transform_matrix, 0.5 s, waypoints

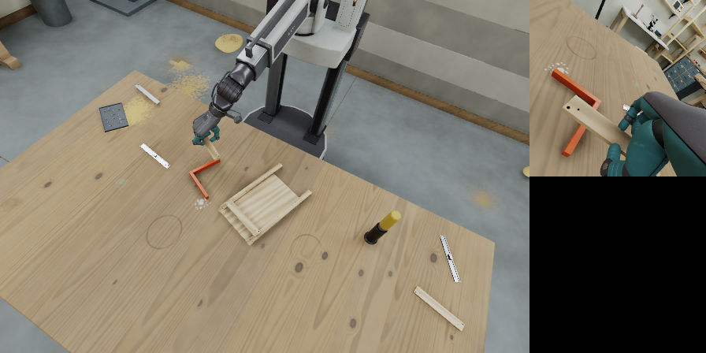R 686 -62 85, 0 0 -100, 87 -50 0, 6, tips 18 29 104, 18 66 105, 7 33 75, -8 29 68, -17 31 61. Base. Camera 1214 407 943, -50 -20 -84, -48 87 7
matrix: 0.496 0.868 -0.001 0.686 0.868 -0.496 -0.002 -0.062 -0.002 0.000 -1.000 0.085; gripper: 0.006; thumb: 0.018 0.029 0.104; index: 0.018 0.066 0.105; middle: 0.007 0.033 0.075; ring: -0.008 0.029 0.068; little: -0.017 0.031 0.061
base: 0.000 0.000 0.000

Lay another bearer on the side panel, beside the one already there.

matrix: 0.437 0.899 -0.014 0.715 0.900 -0.437 0.014 0.046 0.006 -0.019 -1.000 0.078; gripper: 0.002; thumb: 0.018 0.030 0.103; index: 0.018 0.062 0.104; middle: 0.006 0.033 0.075; ring: -0.008 0.029 0.067; little: -0.017 0.031 0.062
